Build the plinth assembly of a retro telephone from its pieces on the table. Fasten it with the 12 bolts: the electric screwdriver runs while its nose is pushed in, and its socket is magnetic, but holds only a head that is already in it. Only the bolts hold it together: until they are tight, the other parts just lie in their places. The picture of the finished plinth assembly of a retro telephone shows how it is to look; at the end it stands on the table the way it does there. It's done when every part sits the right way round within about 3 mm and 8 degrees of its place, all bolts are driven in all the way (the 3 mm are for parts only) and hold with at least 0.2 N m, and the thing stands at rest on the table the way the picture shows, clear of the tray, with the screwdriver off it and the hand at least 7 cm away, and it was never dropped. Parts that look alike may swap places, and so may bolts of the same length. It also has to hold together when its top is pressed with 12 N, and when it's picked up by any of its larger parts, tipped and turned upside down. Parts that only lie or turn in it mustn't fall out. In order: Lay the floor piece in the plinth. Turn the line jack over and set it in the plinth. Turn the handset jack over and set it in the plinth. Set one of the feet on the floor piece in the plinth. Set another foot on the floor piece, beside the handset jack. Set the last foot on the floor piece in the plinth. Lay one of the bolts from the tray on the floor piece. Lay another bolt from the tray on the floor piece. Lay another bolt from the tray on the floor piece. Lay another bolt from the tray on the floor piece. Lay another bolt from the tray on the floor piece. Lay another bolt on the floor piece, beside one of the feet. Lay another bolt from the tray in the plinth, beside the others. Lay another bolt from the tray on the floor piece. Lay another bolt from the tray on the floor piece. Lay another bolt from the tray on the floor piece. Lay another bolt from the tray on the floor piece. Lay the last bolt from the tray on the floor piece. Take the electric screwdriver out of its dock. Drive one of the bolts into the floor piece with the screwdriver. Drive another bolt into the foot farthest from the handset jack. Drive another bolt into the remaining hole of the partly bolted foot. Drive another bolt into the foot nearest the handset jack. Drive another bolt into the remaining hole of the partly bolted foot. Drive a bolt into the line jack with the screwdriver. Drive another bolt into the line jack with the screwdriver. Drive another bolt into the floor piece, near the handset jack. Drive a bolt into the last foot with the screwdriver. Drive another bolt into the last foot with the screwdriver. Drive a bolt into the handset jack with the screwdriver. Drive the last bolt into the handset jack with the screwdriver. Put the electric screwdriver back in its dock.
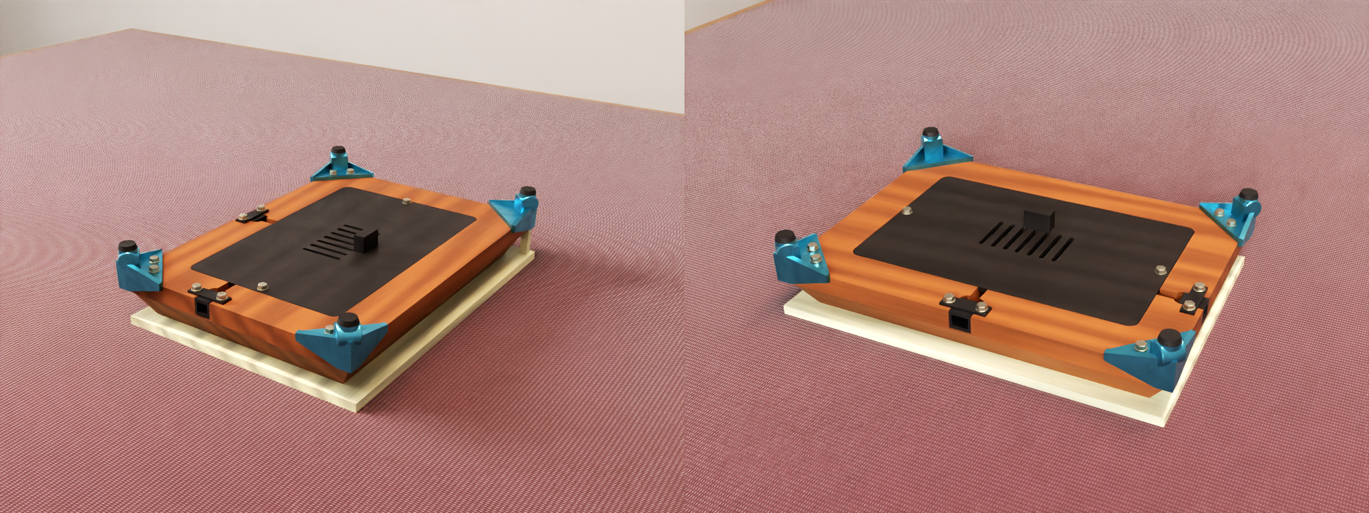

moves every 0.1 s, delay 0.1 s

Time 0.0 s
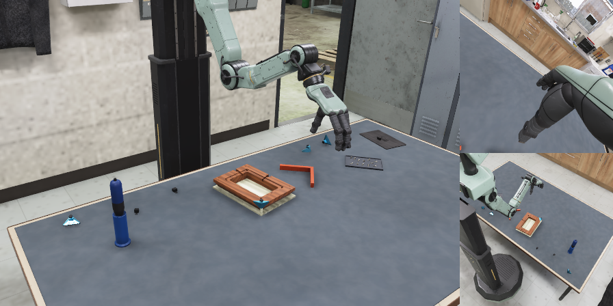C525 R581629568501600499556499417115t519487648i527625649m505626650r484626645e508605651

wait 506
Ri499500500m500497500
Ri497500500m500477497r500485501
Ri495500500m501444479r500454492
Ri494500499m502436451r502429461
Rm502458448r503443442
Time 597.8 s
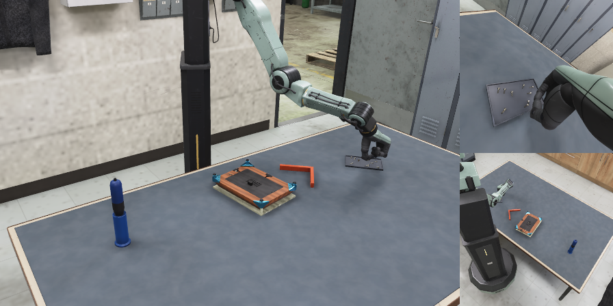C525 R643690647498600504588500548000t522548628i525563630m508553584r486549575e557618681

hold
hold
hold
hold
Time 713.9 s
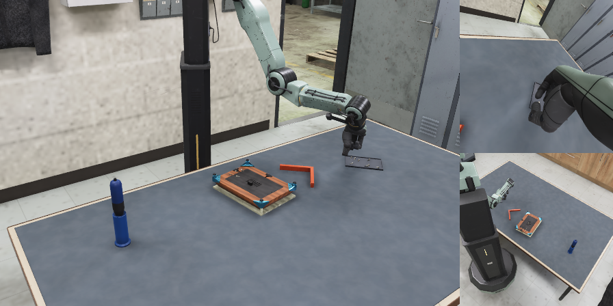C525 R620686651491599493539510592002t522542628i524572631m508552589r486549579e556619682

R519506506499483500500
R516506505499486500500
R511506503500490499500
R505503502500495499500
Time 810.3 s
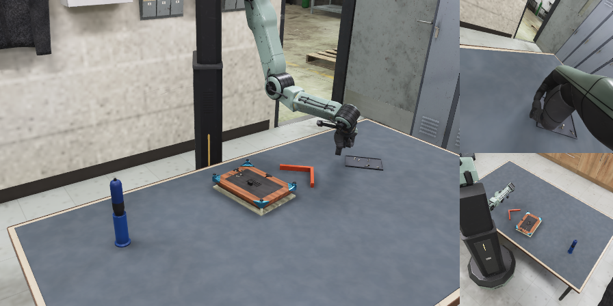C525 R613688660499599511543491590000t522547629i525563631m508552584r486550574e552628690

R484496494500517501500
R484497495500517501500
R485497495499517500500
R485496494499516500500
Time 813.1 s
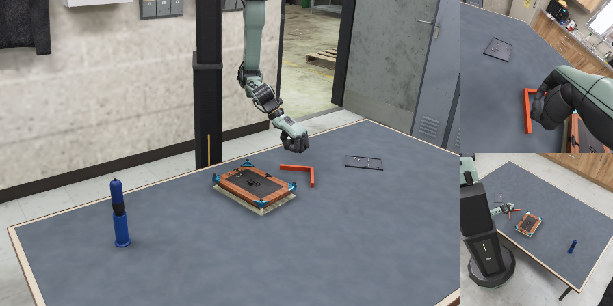C525 R567680642509600501577493437000t522547628i525563631m508552584r486550575e525633741

R485500494500517501500
R485499494500517501500
R485499494500517501500
R485499495500516500500
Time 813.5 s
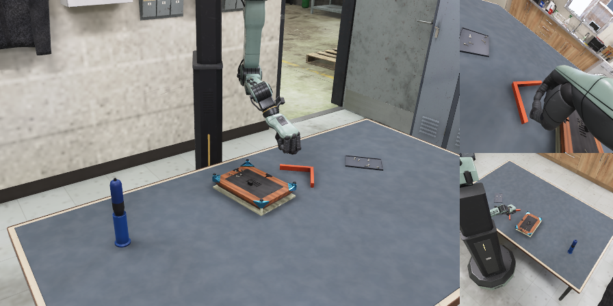C525 R560680639509600498558494419000t522547628i525563631m508552584r486550575e525632746

R485499495499516500500
R485498495499517501500
R485498494500517501500
R485498494500517501500
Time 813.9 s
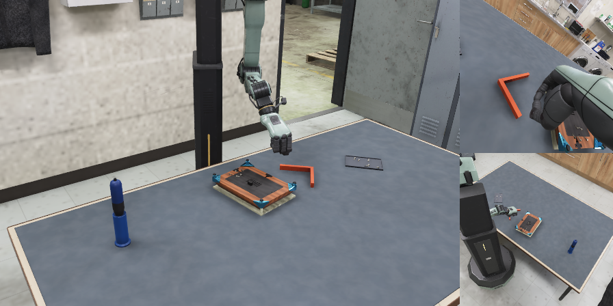C525 R553679636508600496536493407000t522547628i525563631m508552584r486550575e525631750

R485499495500517501500
R485500495500517501500
R485500495500517501500
R485500495500516501500
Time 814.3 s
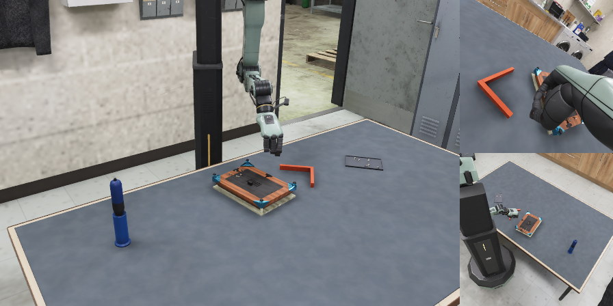C525 R546679633507600495510494401000t522547628i525563631m508552584r486550575e524630751

R485500494500516500500
R485500493500517500500
R485500493500517501500t500501500
R485500494501517501500
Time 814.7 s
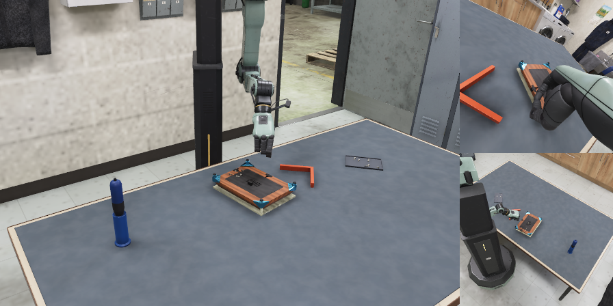C525 R540679631506600493485494401000t522547628i525563631m508552584r486550575e523631750

R485500494501517501500
R485501494500517501500i500498499
R485502495500517501500
R485502495500517500500
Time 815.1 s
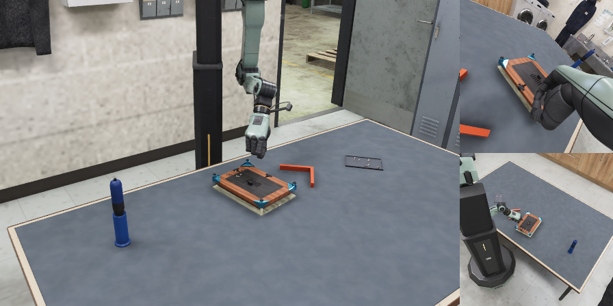C525 R533679628504600493459495409000t522547629i525563631m508552584r486550575e523632746

R484502494500516500500
R484503494501516501500
R485504494501517501500
R488507495501515500500
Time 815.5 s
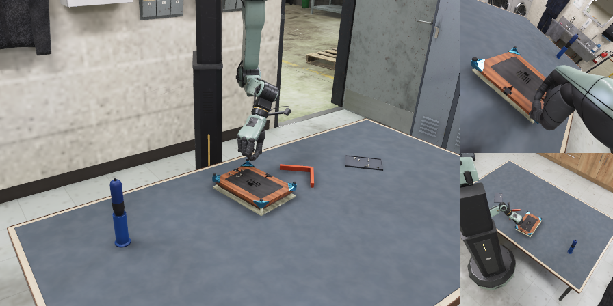C525 R525680625502600492438495422000t522547629i525562631m508552584r486550575e524633741

R490509496500511500500
R494507498500506501500
hold
R500500500
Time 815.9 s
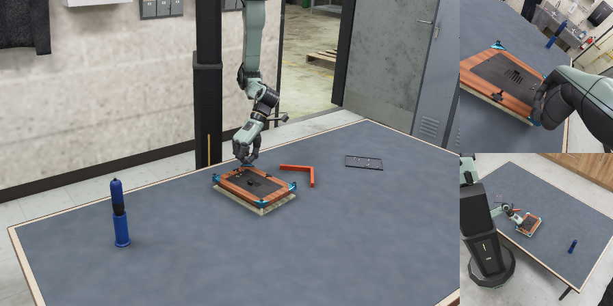C525 R521683623501600492425495434000t522547629i525562631m508552584r486550575e525634736

hold
hold
R500500500500501500500
hold
R500500500
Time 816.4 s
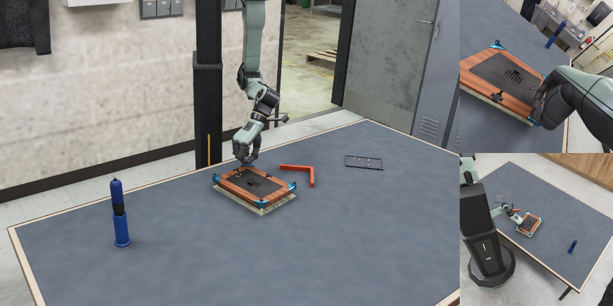C525 R521683623500600492425495434000t522547629i525562631m508552584r486550575e525634736

hold
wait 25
R500506500
R500515500
R500516501
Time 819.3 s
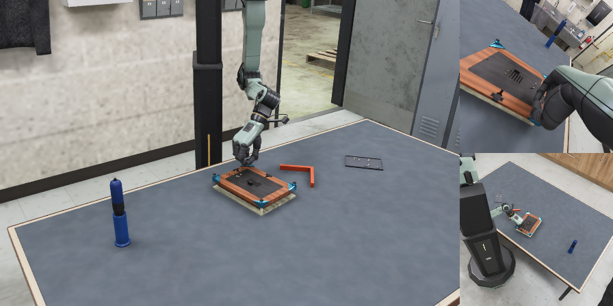C525 R521685623500600492425495434000t522547629i525562631m508552584r486550575e525634736

R500510501
R500507500
R500505500
R500503500
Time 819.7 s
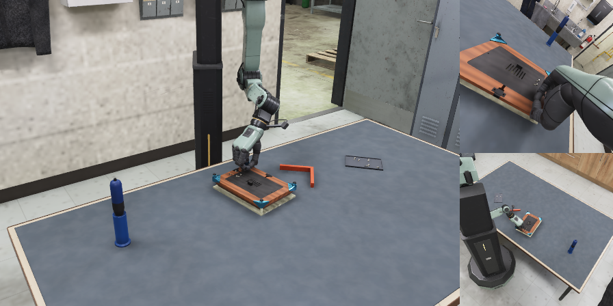C525 R521690623500600492425495434000t522547629i525562631m508552584r486550575e525634736

R500502500
hold
hold
hold
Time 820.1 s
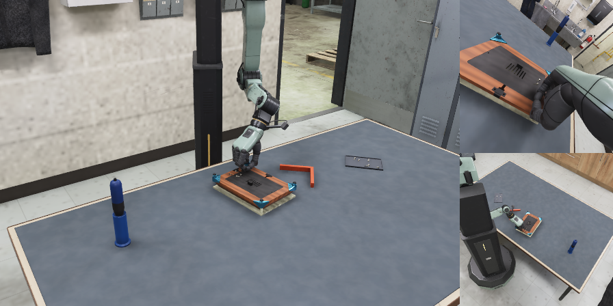C525 R521690623500600492425495434000t522547629i525562631m508552584r486550575e525634736

hold
Ri500499500
Rt500501500i500499500
Rt500499500i500501500
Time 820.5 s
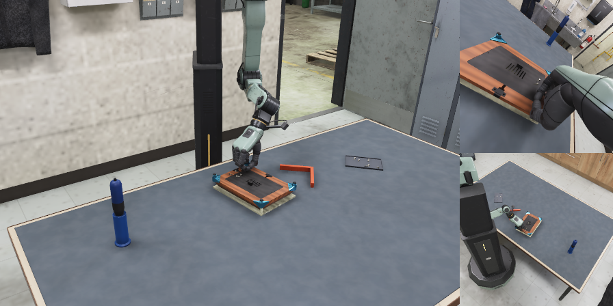C525 R521690623500600492425495434000t522547629i525562631m508552584r486550575e525634736

hold
Rt500498500i500502500
hold
Rt500494500i499505500
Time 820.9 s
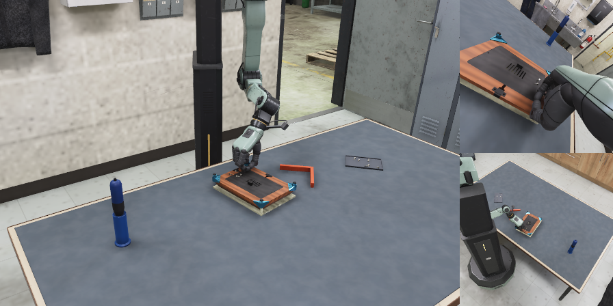C525 R521690623500600492425495434000t522546628i525563630m508552584r486550575e525634736

Rt500492500i498510500m500500502r500499502
Rt500492501i498510500m500500503r500499503
Ri499504500m500500504r500499503
R500499500r500500502
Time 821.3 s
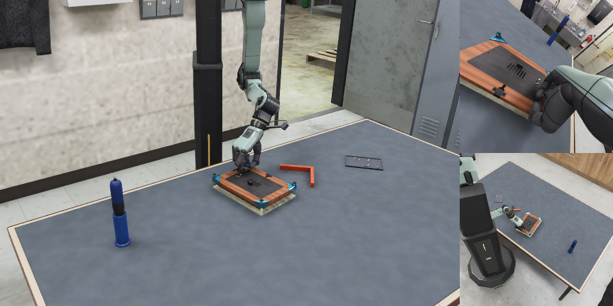C525 R521690623500600492425495434004t522539628i524573630m508552587r486549578e525634736

R500496500t500499501i500498500
R498493501t500501500i500498500r500500501
R496490503t500503500
R494488505t500504500m499500501
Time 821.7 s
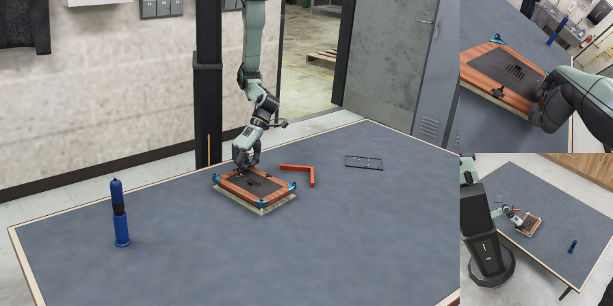C525 R520688624500600492425495434005t522538629i524572631m508552589r486548579e525634736

R494489507
R495492506
hold
hold
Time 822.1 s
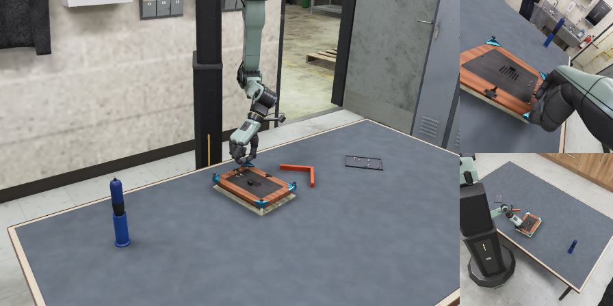C525 R518684626500600492425495434001t522542629i524571631m508552590r486548579e525633739

hold
R500500500
hold
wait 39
R500498500
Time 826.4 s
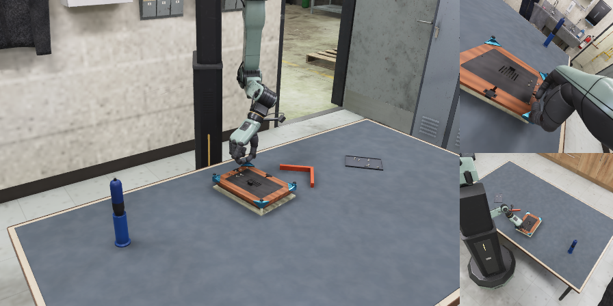C525 R518684626500600492425495434001t522542629i524571631m508552590r486548579e525633739

R500492500e500492500
R500484500e500483500
R500478500e500476500
R500474500e500472500
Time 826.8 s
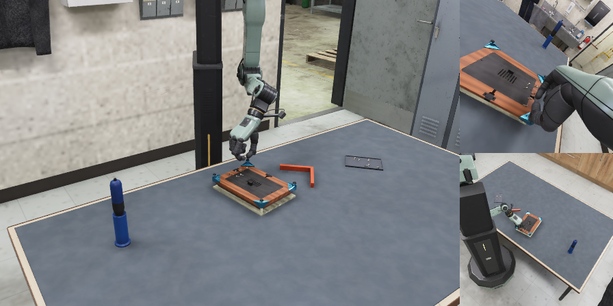C525 R518679626500600492425495434001t522542629i524571631m508552590r486548579e525630739

R500471500e500469500
R500471500e500467500
R500474500e500466500
R500480500e500469500
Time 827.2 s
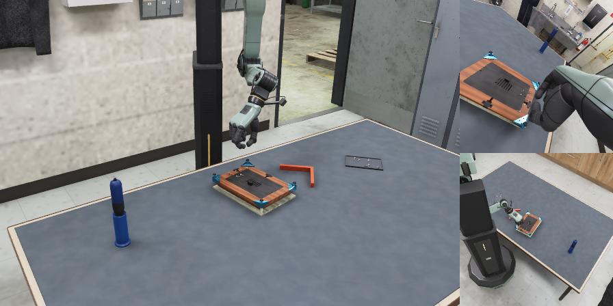C525 R518666626500600492425495434001t522542629i524571631m508552590r486548579e525620739

R500487500e500475500
R500494500
hold
hold
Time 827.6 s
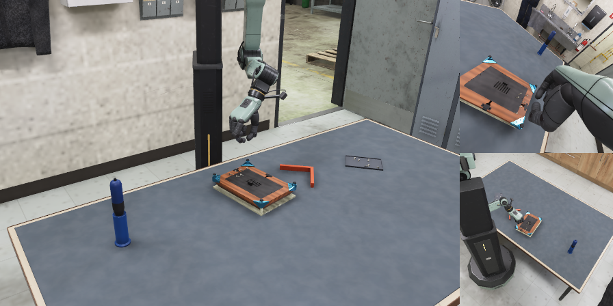C525 R518662626500600493425495434001t522542629i524571631m508552590r486548579e525611739

hold
hold
hold
B502500500
B511500500
